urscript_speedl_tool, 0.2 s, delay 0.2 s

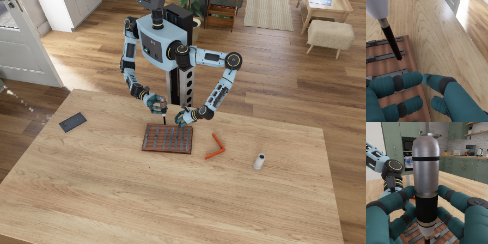R -118 963 897, 75 0 -66, -66 0 -75, 26, tips 18 -22 130, 19 20 130, -19 20 131, -19 -21 131. L -45 1086 924, -76 58 31, 37 -1 93, 0, tips 1 -1 133, 19 -13 105, -19 -13 106, -19 13 106. Base. Camera 1166, 0 77 64, 100 1 0

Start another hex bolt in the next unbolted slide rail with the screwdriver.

speedl(in_tool([0.000, 0.000, 0.000, 0.00, 0.00, 0.00]), a=5) # right
rq_move(230) # right
set_thumb([0.000, 0.000, 0.000]) # right
set_index([0.000, 0.000, 0.000]) # right
set_middle([0.000, 0.000, 0.000]) # right
set_ring([0.000, 0.000, 0.000]) # right
speedl(in_tool([0.000, 0.000, 0.000, 0.00, 0.00, 0.00]), a=5) # left
rq_move(255) # left
set_thumb([0.000, 0.000, 0.000]) # left
set_index([0.000, 0.000, 0.000]) # left
set_middle([0.000, 0.000, 0.000]) # left
set_ring([0.000, 0.000, 0.000]) # left
set_base([0.000, 0.000, 0.00])
